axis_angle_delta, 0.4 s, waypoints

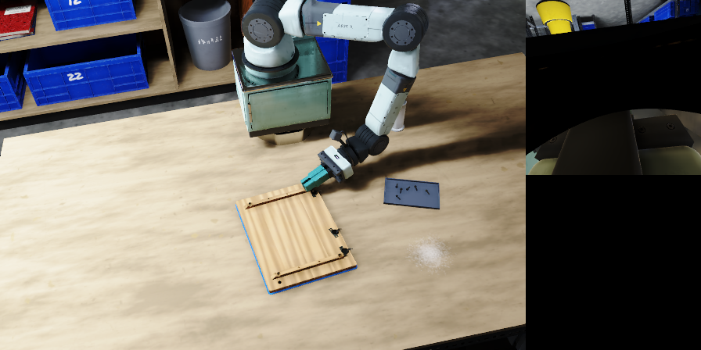R 306 2 38, 31 -91 -27, 95 32 0, 6. Camera 1352 -247 1173, -70 9 -71, 18 98 -6

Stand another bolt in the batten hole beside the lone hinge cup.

rotation: 0.88 0.12 -0.46 0.1; gripper: 2.1
